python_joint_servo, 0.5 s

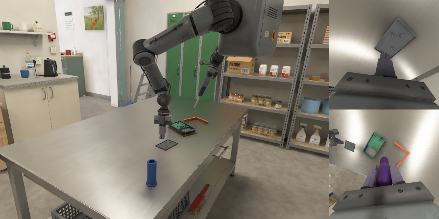R joints 93 78 -121 129 -43 -9 -77, 360 -265 295, 20 37 -91, 52 -83 -22, 34. L joints 64 25 -119 86 -63 -20 -88, 334 210 62, -12 20 -97, -88 -47 2, 2. Torso joints 594. Base. Camera -386 1042 561, 62 -73 -29, -76 -65 3
right.servo_j([1.631, 1.361, -2.111, 2.257, -0.755, -0.162, -1.349])
right.gripper.move(0.034)
left.servo_j([1.115, 0.443, -2.074, 1.508, -1.093, -0.354, -1.536])
left.gripper.move(0.002)
torso.move(0.594)
base.move(0.000, 0.000, 0.000)

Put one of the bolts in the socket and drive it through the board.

right.servo_j([1.553, 1.044, -2.185, 2.281, -0.581, -0.251, -0.852])
right.gripper.move(0.024)
left.servo_j([1.120, 0.617, -2.093, 1.684, -0.806, -0.344, -1.851])
left.gripper.move(0.000)
torso.move(0.596)
